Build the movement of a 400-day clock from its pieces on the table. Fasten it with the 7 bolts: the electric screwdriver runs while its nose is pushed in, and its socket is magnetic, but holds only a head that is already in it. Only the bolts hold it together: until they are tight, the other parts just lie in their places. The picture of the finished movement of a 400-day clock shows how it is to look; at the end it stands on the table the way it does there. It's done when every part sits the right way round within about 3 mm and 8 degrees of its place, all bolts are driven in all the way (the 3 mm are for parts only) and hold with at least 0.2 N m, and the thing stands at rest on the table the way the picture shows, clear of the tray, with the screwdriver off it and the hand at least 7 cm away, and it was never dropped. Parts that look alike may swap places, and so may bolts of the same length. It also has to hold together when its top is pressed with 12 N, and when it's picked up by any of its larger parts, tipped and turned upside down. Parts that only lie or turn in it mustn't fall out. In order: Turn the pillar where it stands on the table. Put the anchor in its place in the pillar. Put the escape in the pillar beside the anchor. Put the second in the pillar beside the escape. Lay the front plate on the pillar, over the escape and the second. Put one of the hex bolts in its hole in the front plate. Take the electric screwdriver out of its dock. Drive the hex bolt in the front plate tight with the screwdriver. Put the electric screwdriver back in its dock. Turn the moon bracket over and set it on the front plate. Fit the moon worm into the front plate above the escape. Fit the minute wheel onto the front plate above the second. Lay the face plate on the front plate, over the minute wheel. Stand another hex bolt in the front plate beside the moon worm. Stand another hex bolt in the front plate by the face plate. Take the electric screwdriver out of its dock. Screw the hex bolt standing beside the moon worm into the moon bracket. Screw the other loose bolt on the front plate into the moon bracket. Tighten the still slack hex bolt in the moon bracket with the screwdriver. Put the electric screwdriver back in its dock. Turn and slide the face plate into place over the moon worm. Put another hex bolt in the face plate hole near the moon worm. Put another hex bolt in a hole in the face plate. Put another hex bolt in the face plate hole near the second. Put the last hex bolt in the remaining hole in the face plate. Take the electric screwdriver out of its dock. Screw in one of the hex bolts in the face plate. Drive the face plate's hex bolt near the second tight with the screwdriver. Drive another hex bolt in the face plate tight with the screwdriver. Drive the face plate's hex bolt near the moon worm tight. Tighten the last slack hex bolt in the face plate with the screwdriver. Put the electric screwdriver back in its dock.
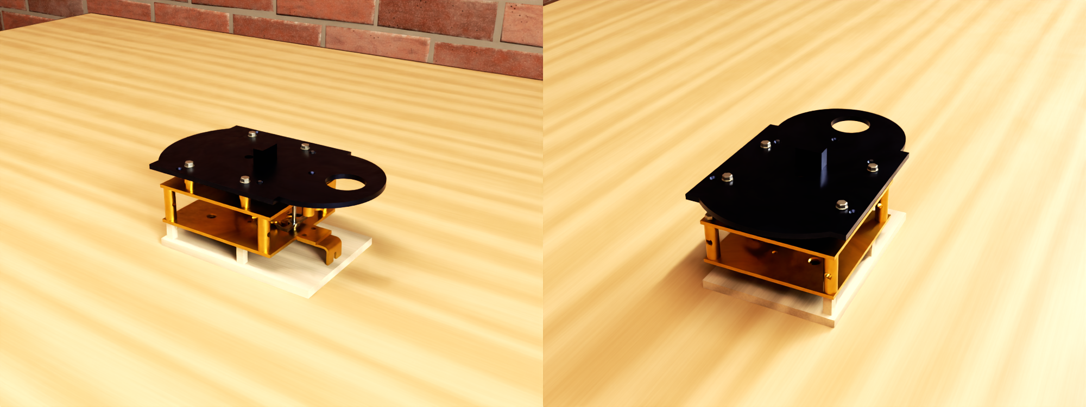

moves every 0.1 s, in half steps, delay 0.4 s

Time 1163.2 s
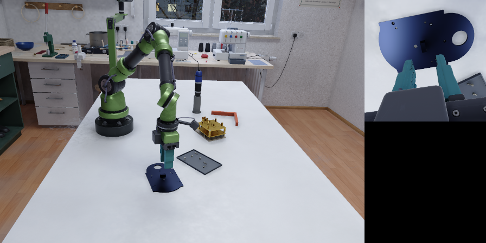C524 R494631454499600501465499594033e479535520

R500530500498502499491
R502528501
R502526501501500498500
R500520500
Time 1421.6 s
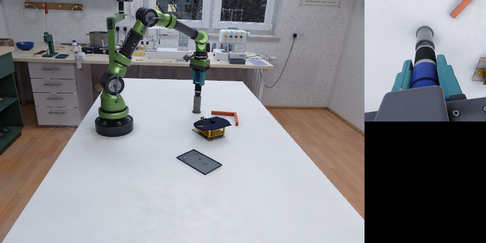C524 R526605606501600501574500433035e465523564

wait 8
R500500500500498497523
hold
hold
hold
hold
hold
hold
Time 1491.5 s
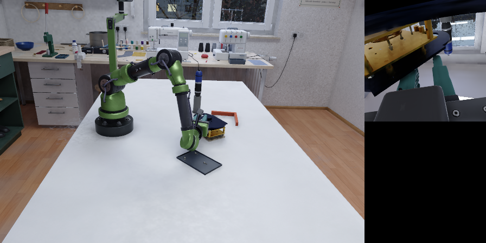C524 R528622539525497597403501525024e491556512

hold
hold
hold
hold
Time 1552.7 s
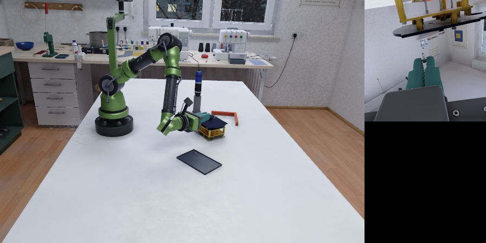C524 R533615527573506568432501573006e491546527

R499508502
R500504500
hold
hold
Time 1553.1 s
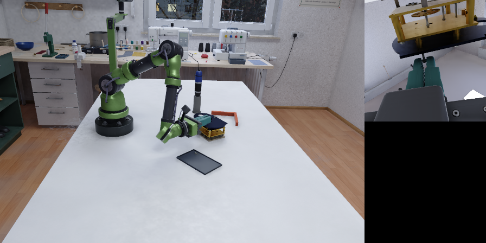C524 R534620529577497564436500577006e493551522

hold
hold
hold
hold
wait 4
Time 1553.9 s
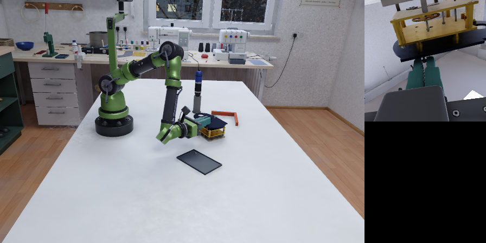C524 R534621529577498564436500577006e493551522

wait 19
R501500498
R501500496e494498488
R501500496
hold
hold
hold
hold
hold
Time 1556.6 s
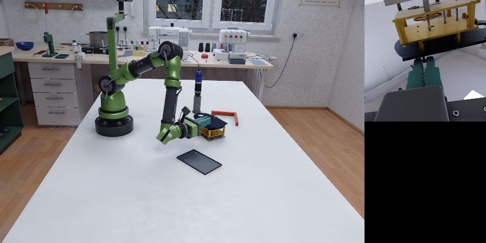C524 R534621529577498564436500577006e492551520

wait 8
R500502500
R500506500e498504489
R500508500
R500506500
hold
hold
hold
hold
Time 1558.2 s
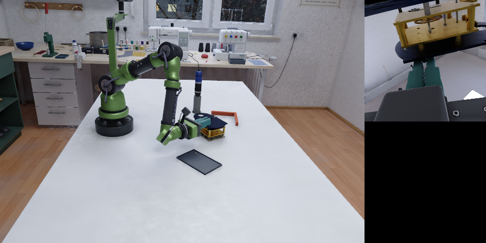C524 R534622529577497564436500577006e492551519

hold
hold
hold
hold
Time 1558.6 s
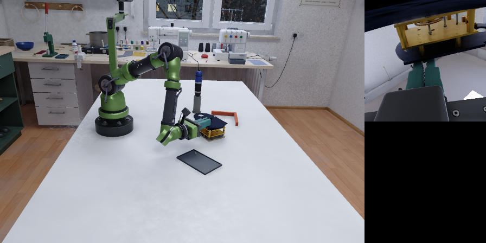C524 R534622529577498564436500577006e492551519

hold
hold
hold
hold
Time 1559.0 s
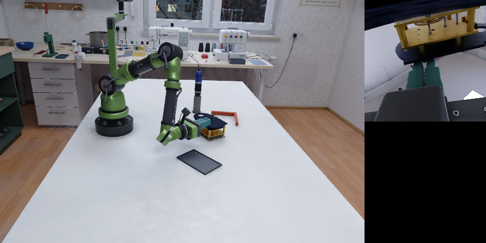C524 R534622529577498564436500577006e492551519

hold
hold
hold
hold
hold
hold
R500500500500500500518
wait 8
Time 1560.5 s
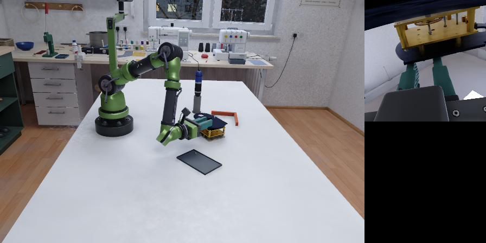C524 R534622529577498564436500577024e492551519

hold
hold
hold
hold
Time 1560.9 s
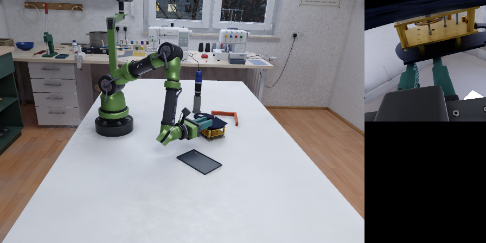C524 R534622529577498564436500577024e492551519

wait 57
R500498500
R500494500
R498486499
R495480496
R490474493499496502500
R487470488495490504500
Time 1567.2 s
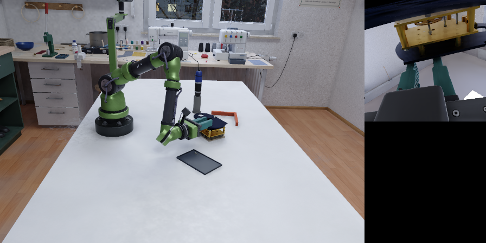C524 R534622529577498564436500577024e492551519

R482474484485476511500
R480482483476460520500
R481492482472454522500
R484498481472454519500
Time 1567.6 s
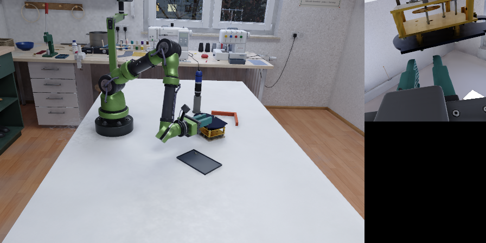C524 R533617528575499566434500575024e489546520

R485502479467454515500
R482504477463452513500
R479506475463450510500
R480508473463450507503
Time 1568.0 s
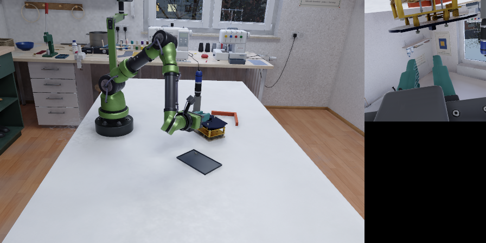C524 R529614524552521583415502553024e486541522

R481508472462452505500
R482508470463452503500
R485508469464454499496
R487508471465454494495
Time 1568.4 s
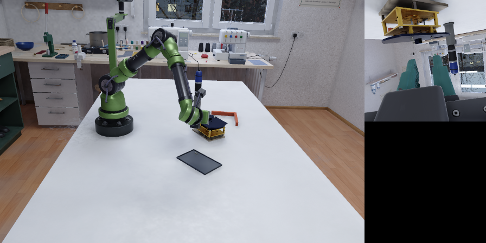C524 R525615518518548586402503518024e486540523

R486508468463452490500e502492531
R487512463462450487505
R491520464463450486500
R493532465466450483500
